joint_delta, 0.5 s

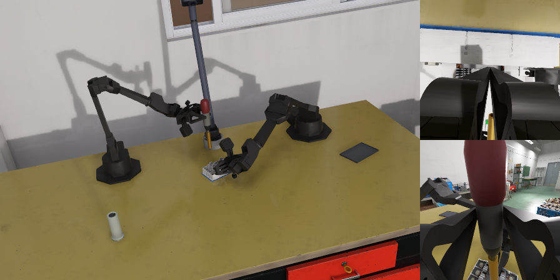R joints 91 -6 132 59 -58 134, 204 -56 264, 72 69 4, 69 -72 3, 31. L joints 50 57 54 58 95 -118, 251 -30 39, -83 -33 -45, 36 -93 1, 0. Camera 1875 -343 1095, -86 15 -49, 23 97 -10

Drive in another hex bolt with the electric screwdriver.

R455690365419504575490
